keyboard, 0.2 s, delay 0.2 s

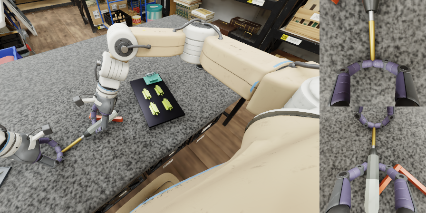R -225 424 239, -43 85 -31, -60 -1 80, 20, tips 0 -18 145, 0 18 145. L -337 469 157, 23 96 19, 60 1 -80, 0, tips 0 7 129, 0 -6 130. Base. Head -37 52. Camera 468, 0 79 61, 100 0 0

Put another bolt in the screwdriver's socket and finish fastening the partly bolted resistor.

R> x15 L> f1 thumb 0 -3 -2 index 0 3 -2
